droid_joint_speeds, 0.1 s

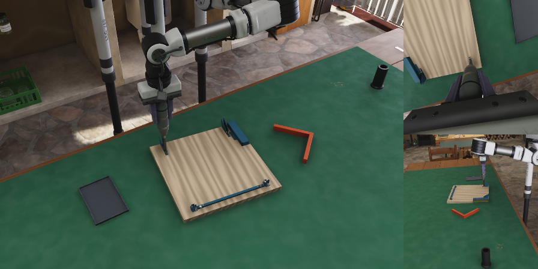R joints 26 104 94 111 78 81 -96, 310 -458 157, 0 0 -100, -64 -77 0, 35. Torso joints 625. Base. Camera 825 -1199 896, -34 66 -67, 89 46 0

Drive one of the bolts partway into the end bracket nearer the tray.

[-0.02, 0.08, -0.11, -0.02, -0.11, 0.07, 0.02, 1.00, 0.000, 0.000, 0.000, 0.00]
